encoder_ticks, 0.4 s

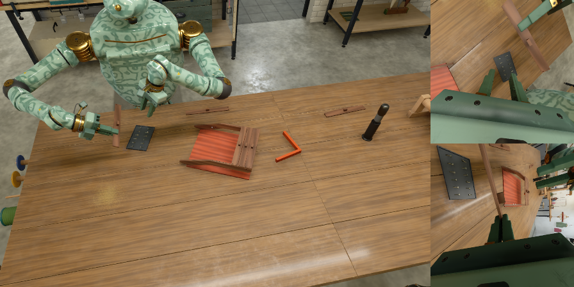R joints 78 60 -68 110 -75 64 -158, 483 -132 185, 0 84 -54, 8 54 84, 4. L joints 84 18 -52 112 132 -130 -98, 441 5 240, -1 -38 -92, -78 -57 24, 33. Torso joints 229. Base. Camera 1342 106 1068, -63 12 -77, 19 98 0
2937,2733,1276,3304,1200,2778,247,4,3006,2252,1462,3320,3555,565,930,33,229,0,0,2048

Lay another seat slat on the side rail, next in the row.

2911,2734,1294,3329,1222,2745,204,0,2924,2076,1537,3273,3468,487,608,34,228,0,0,2048
